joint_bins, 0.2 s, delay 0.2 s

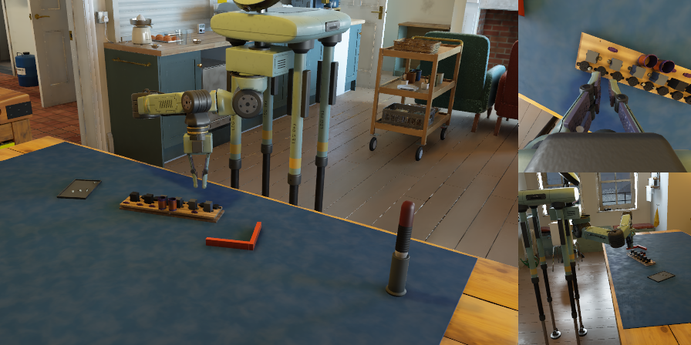R joints 57 86 -76 133 -87 96 -140, 592 72 95, 9 11 -99, 58 -81 -3, 13. Torso joints 610. Base. Camera 1718 994 707, -79 -49 -37, -54 84 2

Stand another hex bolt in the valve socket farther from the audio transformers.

143 133 129 115 133 129 160 27 121 128 128 128
